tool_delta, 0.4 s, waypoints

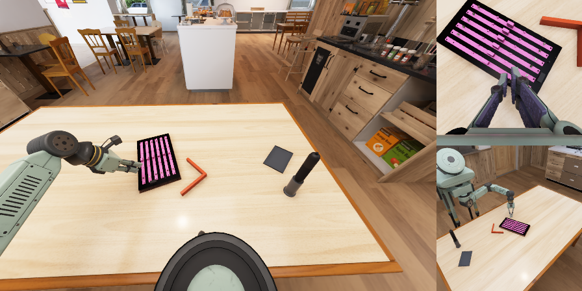R -335 472 353, 30 87 40, 80 -1 -59, 6. Base. Head -2 45. Camera 550, 0 71 71, 100 0 0

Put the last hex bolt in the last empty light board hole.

R542430526522474449498
